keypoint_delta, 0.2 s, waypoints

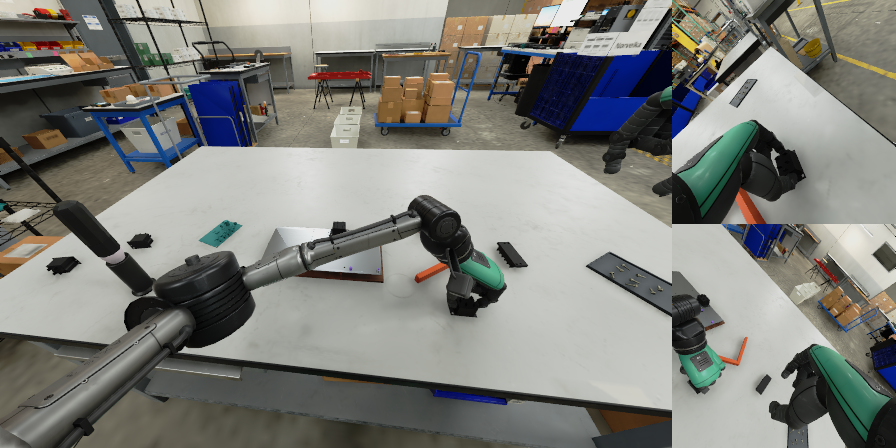R 371 140 253, 0 100 0, -15 0 99, 24, tips 15 20 124, 15 74 125, 7 44 74, -10 40 66, -21 40 59. L 240 405 236, 0 100 0, -99 0 12, 14, tips 15 -27 124, 15 -67 125, 7 -45 63, -10 -42 56, -22 -42 51. Base. Head 6 25. Camera 429, -2 64 77, 100 3 0

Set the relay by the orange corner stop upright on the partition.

R500500500499500505501500496t500500500i500500500m500500499r500500500l499500499 L500498500514501499486501502t501483496i502517495m500500500r500500500l501501501 B500500500
